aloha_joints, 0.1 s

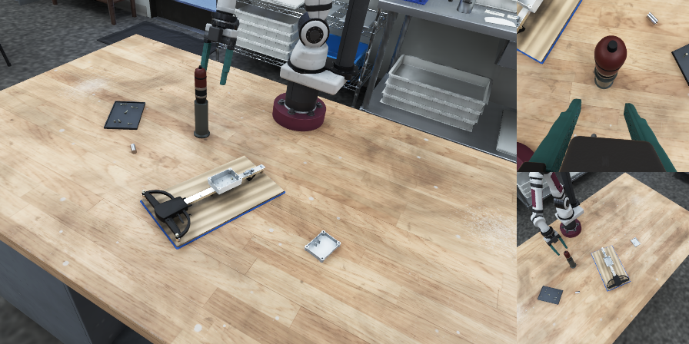R joints 61 2 140 25 40 -103, 202 -199 920, 36 3 -93, 5 -100 -1, 56. Camera 1030 378 1448, -68 -33 -66, -50 86 8
[1.060, 0.031, 2.447, 0.444, 0.692, -1.794, 0.70]

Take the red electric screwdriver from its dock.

[1.009, 0.060, 2.432, 0.468, 0.649, -1.752, 0.70]
